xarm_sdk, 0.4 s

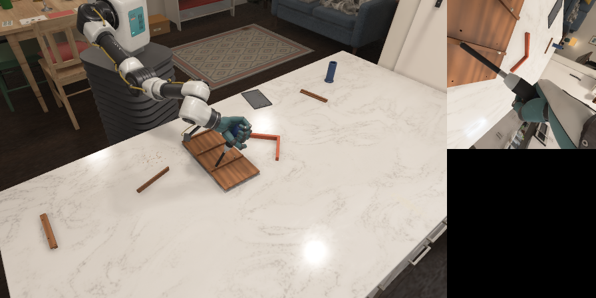R 791 -257 156, 90 -8 -42, -7 94 -33, 0, tips 35 62 103, 20 35 71, 5 34 70, -9 31 66, -24 37 54. Base. Camera 1131 -943 832, -40 62 -67, 85 53 -1
arm.set_servo_cartesian([790.8, -257.1, 156.3, -141.9, 57.9, -142.1])
arm.set_gripper_position(0)
arm.move_thumb(35.5, 61.9, 103.5)
arm.move_index(19.6, 35.3, 70.9)
arm.move_middle(5.3, 34.5, 70.1)
arm.move_ring(-9.0, 30.8, 66.4)
arm.move_little(-23.7, 37.2, 54.5)
base.move(0.0, 0.0, 0.0)

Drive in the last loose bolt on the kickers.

arm.set_servo_cartesian([790.6, -257.0, 156.7, -142.2, 57.6, -142.3])
arm.move_thumb(34.7, 64.5, 102.7)
arm.move_index(20.9, 43.3, 56.9)
arm.move_middle(5.7, 43.0, 57.2)
arm.move_ring(-9.6, 40.7, 53.8)
arm.move_little(-21.5, 37.8, 54.3)
base.move(0.0, -0.1, 0.0)
